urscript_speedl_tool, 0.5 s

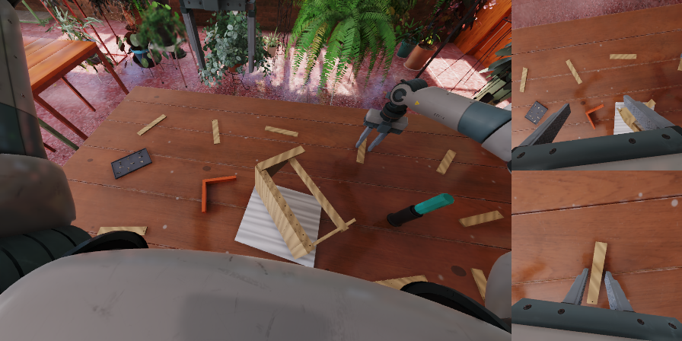R 482 587 493, 0 100 0, 92 0 -40, 40. L -81 243 492, 0 100 0, 99 0 -15, 128. Base. Camera 611, 0 85 53, 100 0 0

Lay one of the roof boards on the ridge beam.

speedl(in_tool([0.000, -0.001, 0.009, 0.00, -0.01, 0.02]), a=5) # right
rq_move(175) # right
speedl(in_tool([0.000, 0.000, 0.000, 0.00, 0.00, 0.00]), a=5) # left
rq_move(0) # left
set_base([0.000, 0.000, 0.000])
